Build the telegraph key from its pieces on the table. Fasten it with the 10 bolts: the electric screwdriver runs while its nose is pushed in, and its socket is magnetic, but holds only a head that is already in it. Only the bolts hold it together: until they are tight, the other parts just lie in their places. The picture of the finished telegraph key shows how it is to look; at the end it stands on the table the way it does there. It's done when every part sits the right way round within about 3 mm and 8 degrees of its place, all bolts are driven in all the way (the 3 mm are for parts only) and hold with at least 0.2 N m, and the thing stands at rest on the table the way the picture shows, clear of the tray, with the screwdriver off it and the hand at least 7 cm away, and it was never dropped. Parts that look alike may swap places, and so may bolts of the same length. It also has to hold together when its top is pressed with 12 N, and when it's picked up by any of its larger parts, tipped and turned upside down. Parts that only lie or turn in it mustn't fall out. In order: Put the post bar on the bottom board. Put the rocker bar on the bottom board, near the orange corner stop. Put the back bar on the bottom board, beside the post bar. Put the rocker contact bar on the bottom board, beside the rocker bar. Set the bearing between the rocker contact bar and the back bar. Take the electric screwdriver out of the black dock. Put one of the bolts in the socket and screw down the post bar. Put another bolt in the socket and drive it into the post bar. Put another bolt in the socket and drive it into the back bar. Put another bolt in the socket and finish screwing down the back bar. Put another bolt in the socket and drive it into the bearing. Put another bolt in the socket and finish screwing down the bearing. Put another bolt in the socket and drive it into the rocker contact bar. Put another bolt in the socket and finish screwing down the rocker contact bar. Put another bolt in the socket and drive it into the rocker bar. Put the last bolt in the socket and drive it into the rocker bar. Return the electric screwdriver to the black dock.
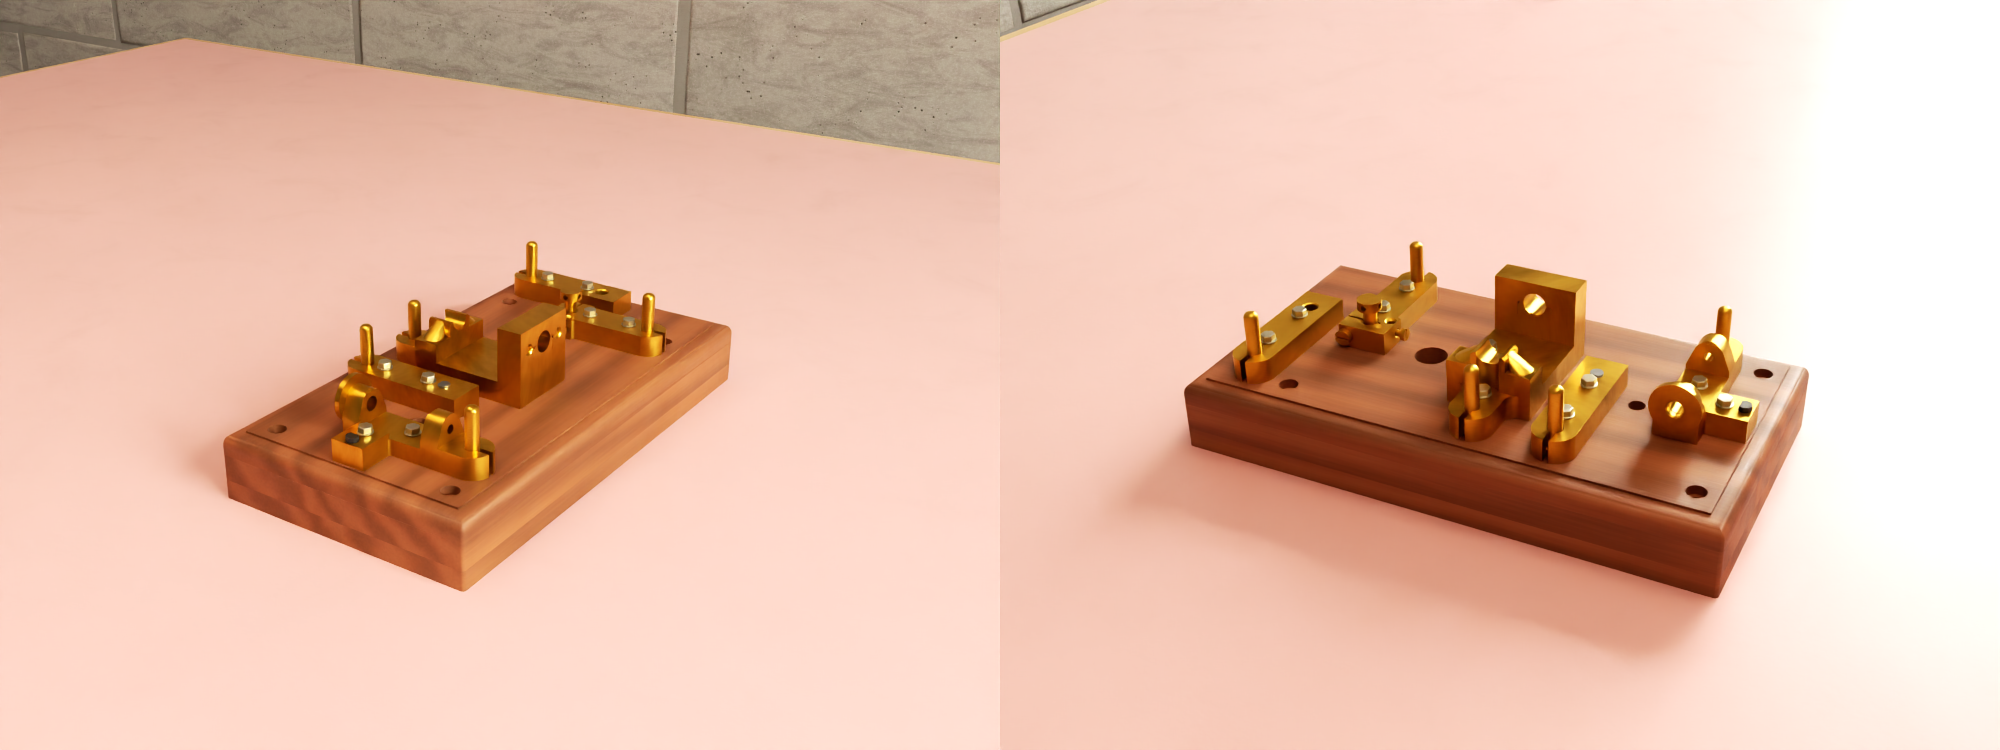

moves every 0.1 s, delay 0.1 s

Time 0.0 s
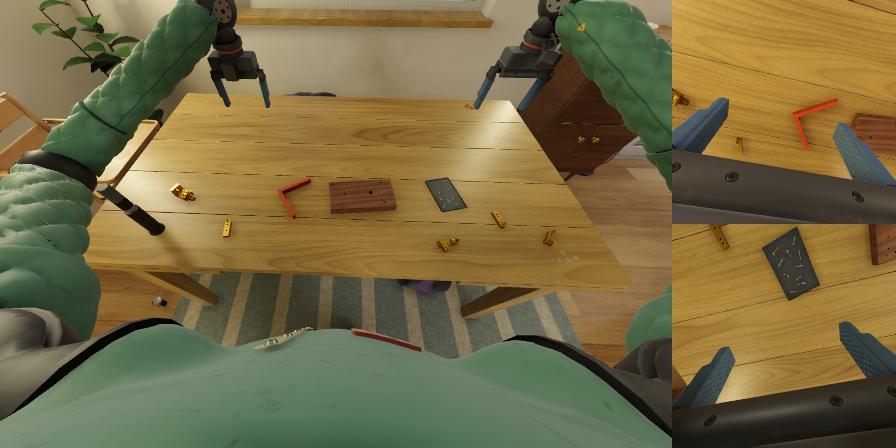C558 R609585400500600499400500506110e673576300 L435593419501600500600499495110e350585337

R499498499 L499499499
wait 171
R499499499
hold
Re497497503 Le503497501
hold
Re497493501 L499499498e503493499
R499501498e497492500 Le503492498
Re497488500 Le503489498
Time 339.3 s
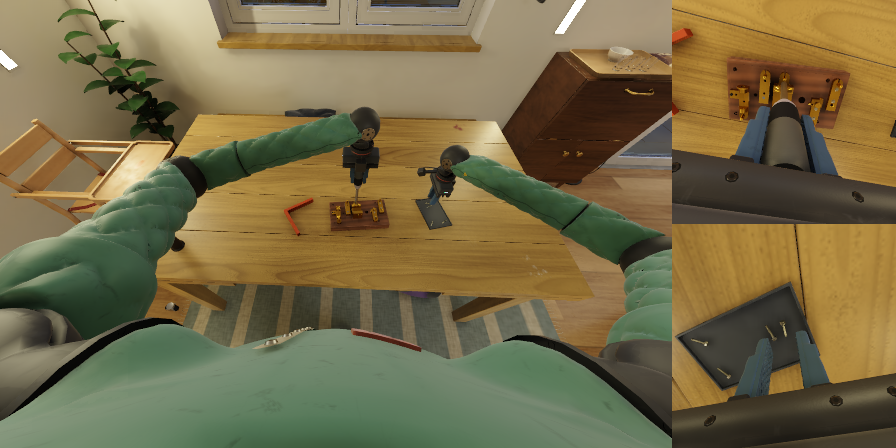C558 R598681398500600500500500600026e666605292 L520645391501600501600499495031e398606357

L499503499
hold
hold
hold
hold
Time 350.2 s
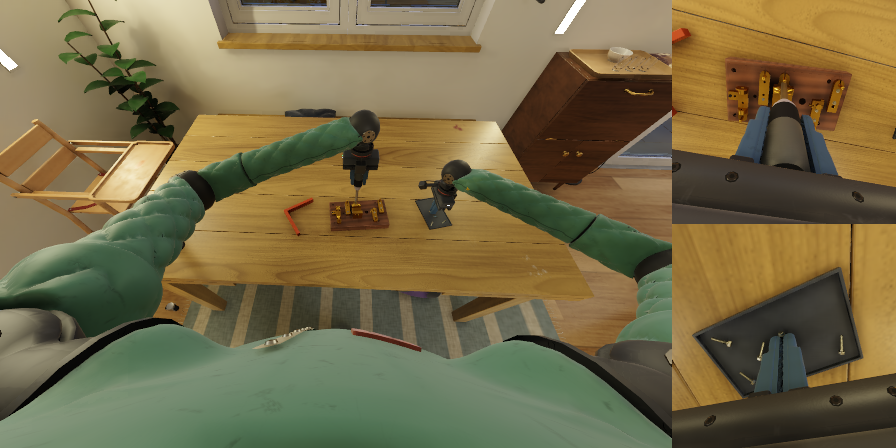C558 R599688388500600500500500600002e669605285 L519647391501600501600499495031e400614353

hold
hold
hold
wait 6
R500497499 L498502499
R500493499 L498499499
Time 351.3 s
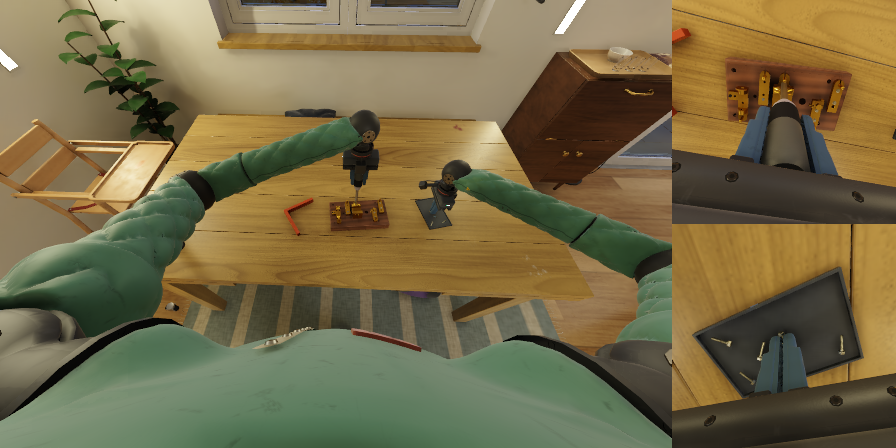C558 R599688388500600500500500600002e669605285 L519647391501600501600499495031e400614353

R499487499 L498495500500500500500
R495481496500500502500 L499491500e503492506
R489476491500500506500 L499485499e500484510
R481473483500501512500 L501471495501500497500e497476512
R473473475500502517500 L505464487500500492500
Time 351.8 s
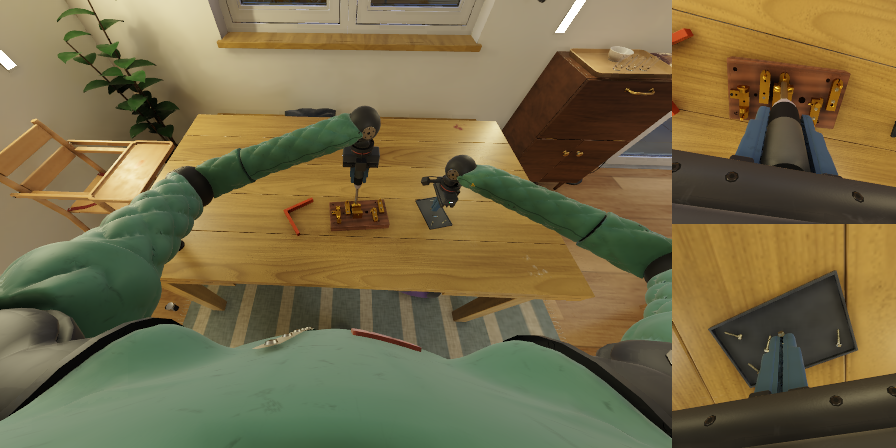C558 R597679385494600500500500600002e672601281 L520642390502600501600498495031e399608355

R468474470500502520500 L512468474499500481500
R466477468500501521500 L518479460498500469500
R465479468500501522500 L520484453498500463500e469545458
R465481469500502523500 L521486452499500462500
R467485472500502522500 L520491461499500469500
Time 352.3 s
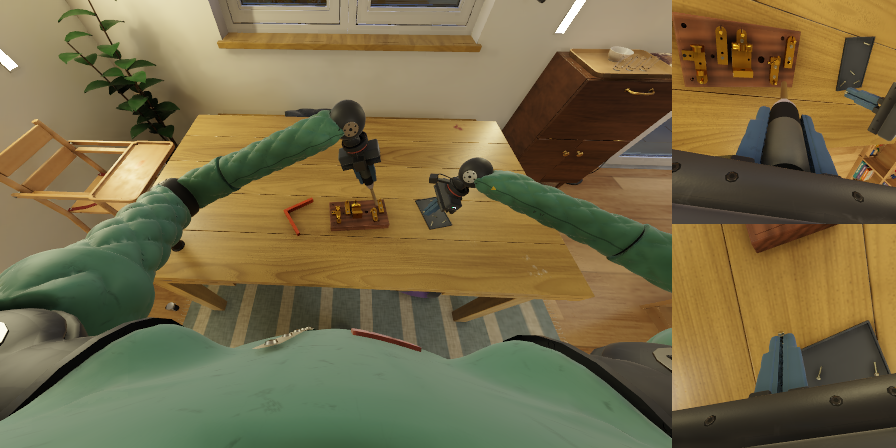C558 R578667369455589502504500600002e679597268 L529628371553585498585447496030e386624340

R470487475500502520500 L519498470499500476500
R479488484500501513500 L518504483499500486500
R487491493 L514508493
R493495498500500502500 L507506498500500498500
R496497499
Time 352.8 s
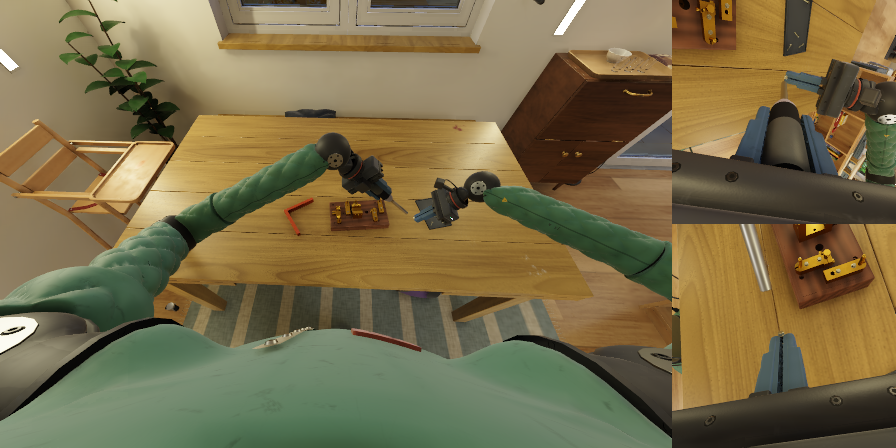C558 R568662362438579503505500600002e680597263 L538630363571571497571429497031e385636330

hold
hold
L499498498
hold
hold
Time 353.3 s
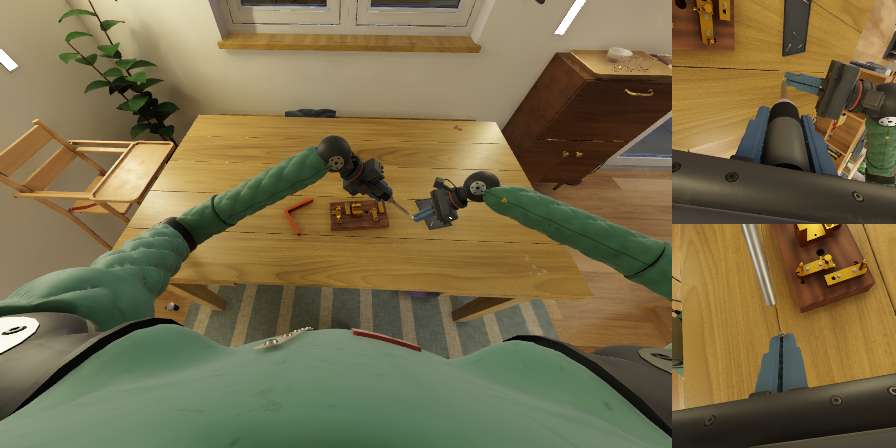C558 R568661362438578503505500600002e680597262 L538631363571570497570429497031e385636330

hold
hold
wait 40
L500499499
L502501500
L505503500
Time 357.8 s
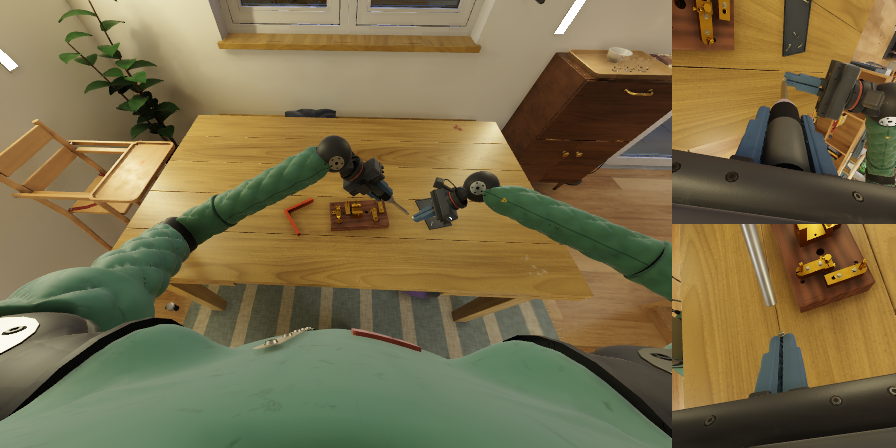C558 R568661362438578503505500600002e680597262 L538631363571570497570429497031e386636330

L506505500
L506505499
L506505499
L505503499
R499498499 L503502499
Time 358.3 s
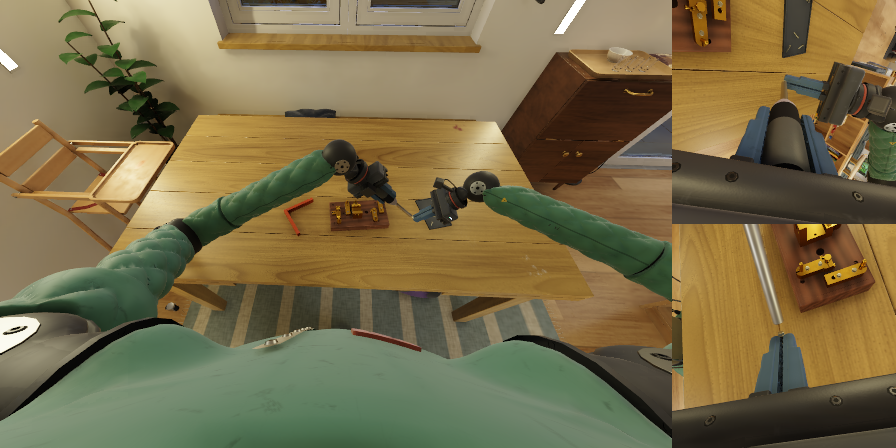C558 R568662362438578503505500600002e680597262 L542635363571570497570429497031e389638330

L501501499
L501501499
L502501499
L502502499
L503503499
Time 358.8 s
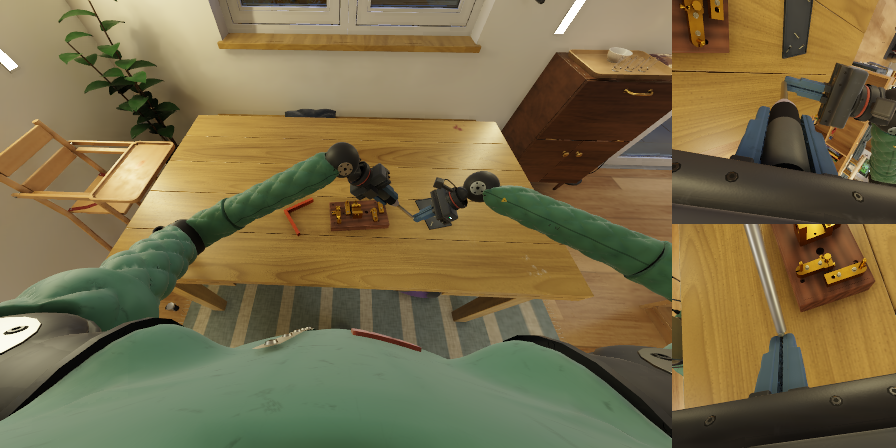C558 R568662362438579503506500600002e680597262 L543636363571570497570429497031e390639329

L503503499
hold
hold
L500500497
L499500498
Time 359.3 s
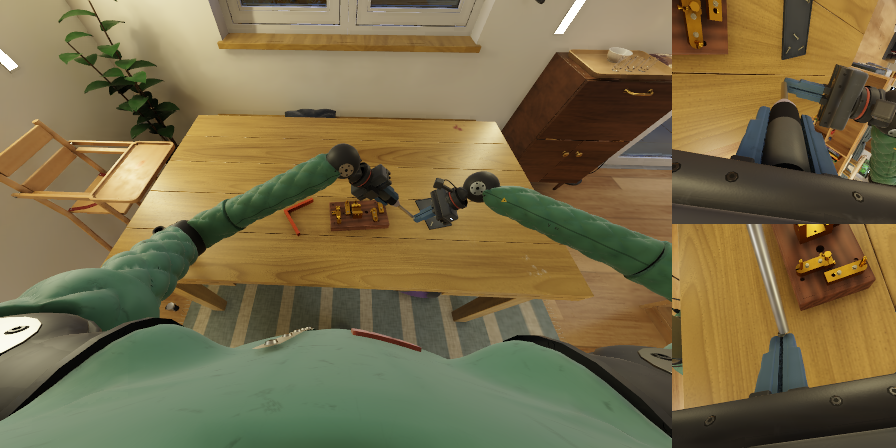C558 R568662362438579503506500600002e680597262 L543637363572570498570428497031e390639329

L499499498
L499499498
hold
hold
hold
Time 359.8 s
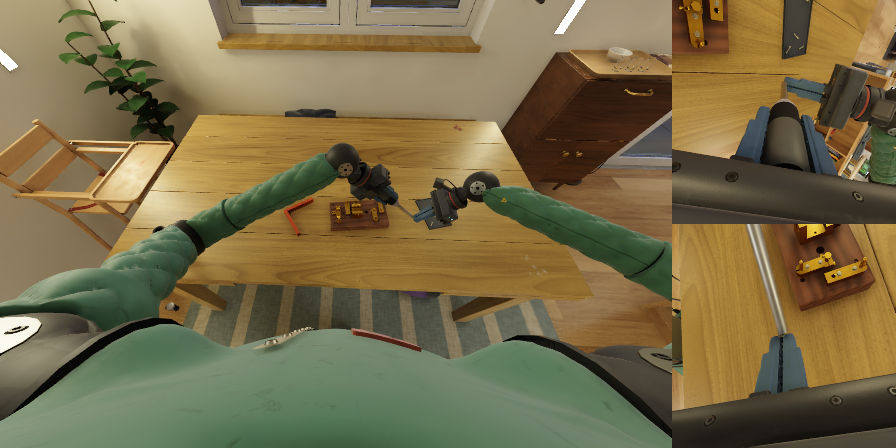C558 R568662362438579503505500600002e680597262 L543636363571570498570429497031e390639329

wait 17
L500499498
L499498498
L498498498
L498498497
L499498496
L500498497
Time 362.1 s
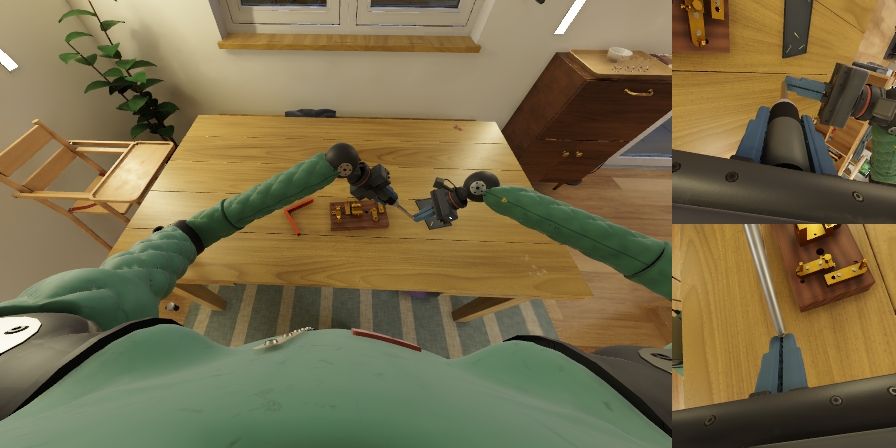C558 R568661362438578503505500600002e680597262 L543636362571570497570429497031e389639329

L501499498
L502500499
L503501499
L504502498
L503502498
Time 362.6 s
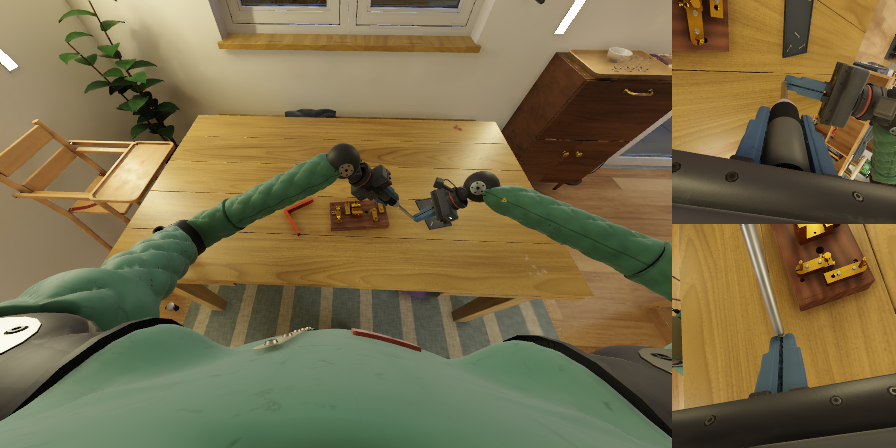C558 R568662362438579503506500600002e680597262 L543637362571571497570429497031e390639329

hold
hold
L500500499
L500499499
L499499499
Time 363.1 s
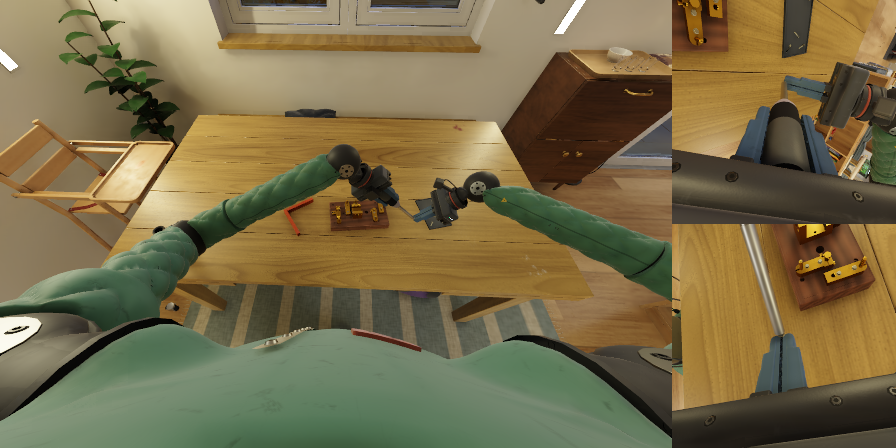C558 R568662362438579503506500600001e680597262 L543636362571570498570429497031e390639329

L499499499
hold
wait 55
R498498499500500500514
R498498499500500500511 L499499498
hold
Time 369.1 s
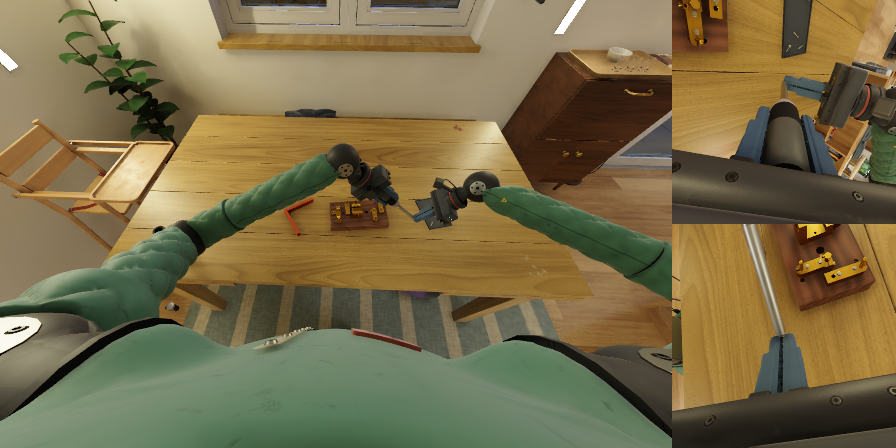C558 R568662362438579503506500600002e680597263 L543636362571570497570429497031e390639329

hold
hold
hold
hold
hold
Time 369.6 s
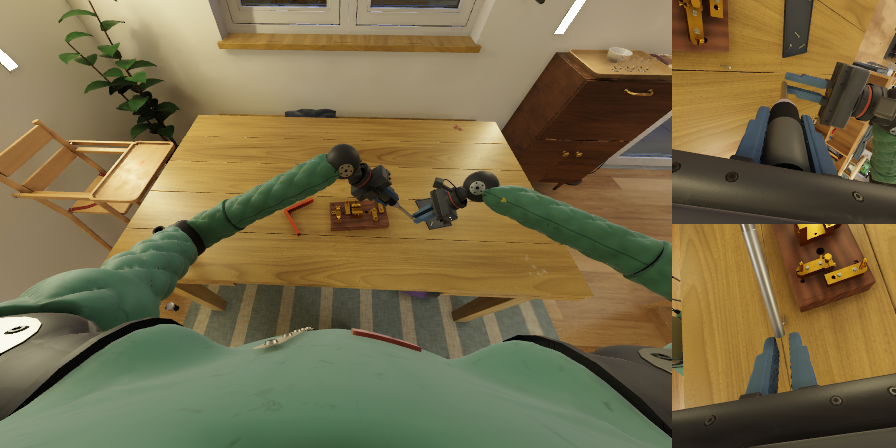C558 R568662362438578503505500600013e680597263 L543637362571570497570429497031e390639329

hold
R499498499
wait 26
R501496499 L496495499
R505491499 L491491500500500501500
R510488501500507499504 L483489506500500508500
